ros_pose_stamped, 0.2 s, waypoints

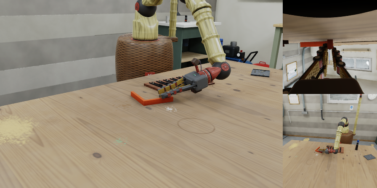R 745 -54 34, 21 -94 -28, 98 22 -1, 11. Base. Camera 1772 -334 389, -93 17 -32, 17 98 2
pose: {position: {x: 0.7454, y: -0.0538, z: 0.0344}, orientation: {x: 0.497, y: 0.625, z: -0.378, w: 0.468}}
gripper: {position: 0.0106}
base: {forward: 0.0000, left: 0.0000, turn_left: 0.000}

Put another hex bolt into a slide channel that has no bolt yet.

pose: {position: {x: 0.7452, y: -0.0535, z: 0.0345}, orientation: {x: 0.498, y: 0.623, z: -0.377, w: 0.470}}
gripper: {position: 0.0066}
